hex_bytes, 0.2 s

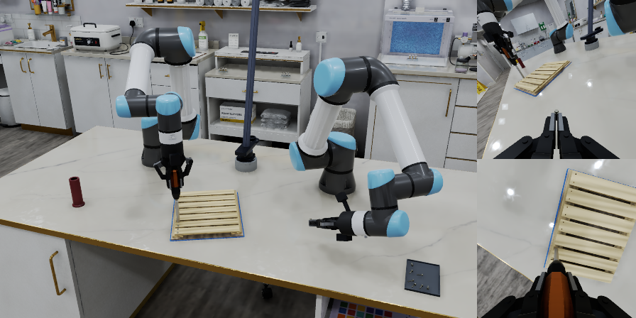R -229 721 1423, 1 100 -2, 95 0 31, 31. L 239 812 1293, -72 35 60, 69 35 63, 2. Camera 905, -1 41 91, 100 2 0

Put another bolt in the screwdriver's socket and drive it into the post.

7FE807804800800800C008C4761A148C697860EFFF
